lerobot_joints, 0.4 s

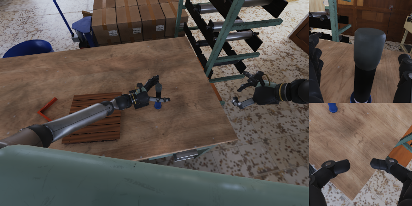R joints 88 86 -98 122 -42 6 149, 502 -292 283, 41 51 -76, 88 -45 17, 30, tips 0 -25 129, 23 103 129, 0 23 130, -23 102 129. L joints 23 38 -58 84 -2 29 128, 579 32 161, 50 -87 1, -87 -50 0, 126, tips 0 76 145, 23 -74 147, 0 -73 147, -23 -74 146. Torso joints 818. Base. Camera 122 8 769, 51 7 -86, 14 -99 0
{"right_j1.pos": 87.9, "right_j2.pos": 86.2, "right_j3.pos": -98.1, "right_j4.pos": 121.7, "right_j5.pos": -42.3, "right_j6.pos": 5.9, "right_j7.pos": 149.3, "right_grip.pos": 24, "right_thumb_x.pos": 0.0, "right_thumb_y.pos": -25.1, "right_thumb_z.pos": 129.2, "right_index_x.pos": 23.0, "right_index_y.pos": 102.7, "right_index_z.pos": 128.9, "right_middle_x.pos": 0.0, "right_middle_y.pos": 22.6, "right_middle_z.pos": 130.1, "right_ring_x.pos": -23.0, "right_ring_y.pos": 102.1, "right_ring_z.pos": 129.2, "left_j1.pos": 22.5, "left_j2.pos": 38.0, "left_j3.pos": -58.0, "left_j4.pos": 83.7, "left_j5.pos": -1.7, "left_j6.pos": 29.3, "left_j7.pos": 127.9, "left_grip.pos": 100, "left_thumb_x.pos": 0.0, "left_thumb_y.pos": 75.6, "left_thumb_z.pos": 144.9, "left_index_x.pos": 23.0, "left_index_y.pos": -73.9, "left_index_z.pos": 146.6, "left_middle_x.pos": 0.0, "left_middle_y.pos": -73.5, "left_middle_z.pos": 146.6, "left_ring_x.pos": -23.0, "left_ring_y.pos": -74.1, "left_ring_z.pos": 146.5, "t1.pos": 817.6, "forward.pos": 0.0, "left.pos": 0.0, "turn_left.pos": 0.0}

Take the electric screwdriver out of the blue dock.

{"right_j1.pos": 87.9, "right_j2.pos": 86.2, "right_j3.pos": -98.1, "right_j4.pos": 121.7, "right_j5.pos": -42.3, "right_j6.pos": 6.0, "right_j7.pos": 149.2, "right_grip.pos": 24, "right_thumb_x.pos": 0.0, "right_thumb_y.pos": -25.0, "right_thumb_z.pos": 129.3, "right_index_x.pos": 23.0, "right_index_y.pos": 103.1, "right_index_z.pos": 128.5, "right_middle_x.pos": 0.0, "right_middle_y.pos": 22.9, "right_middle_z.pos": 130.2, "right_ring_x.pos": -23.0, "right_ring_y.pos": 101.9, "right_ring_z.pos": 129.4, "left_j1.pos": 25.5, "left_j2.pos": 32.5, "left_j3.pos": -58.6, "left_j4.pos": 79.7, "left_j5.pos": -3.2, "left_j6.pos": 26.9, "left_j7.pos": 126.9, "left_grip.pos": 100, "left_thumb_x.pos": 0.0, "left_thumb_y.pos": 75.9, "left_thumb_z.pos": 144.7, "left_index_x.pos": 23.0, "left_index_y.pos": -74.1, "left_index_z.pos": 146.5, "left_middle_x.pos": 0.0, "left_middle_y.pos": -73.5, "left_middle_z.pos": 146.3, "left_ring_x.pos": -23.0, "left_ring_y.pos": -74.2, "left_ring_z.pos": 146.4, "t1.pos": 817.7, "forward.pos": 0.0, "left.pos": 0.0, "turn_left.pos": 0.0}
